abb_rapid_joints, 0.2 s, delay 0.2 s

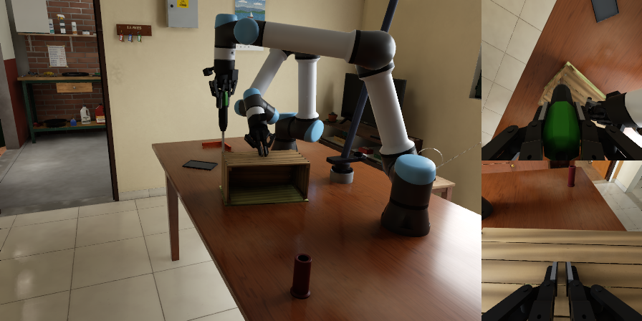R joints 21 7 134 172 49 133, 404 23 182, 13 76 -64, 98 -17 0, 10. L joints 32 22 62 86 89 -28, 544 -45 365, 2 -3 -100, -87 -50 0, 33. Camera 963 1176 561, -36 -88 -31, -93 37 2
T_ROB_R: MoveAbsJ [20.6,6.7,134.0,172.4,48.6,132.7], vmax, fine, tool0;
T_ROB_R: g_MoveTo 10.1;
T_ROB_L: MoveAbsJ [32.0,22.0,61.5,85.8,89.1,-28.0], vmax, fine, tool0;
T_ROB_L: g_MoveTo 33.1;

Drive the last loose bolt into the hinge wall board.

T_ROB_R: MoveAbsJ [20.7,6.9,134.0,172.4,48.9,132.7], vmax, fine, tool0;
T_ROB_L: MoveAbsJ [33.2,23.3,59.6,85.2,89.1,-26.8], vmax, fine, tool0;
T_ROB_L: g_MoveTo 23.7;
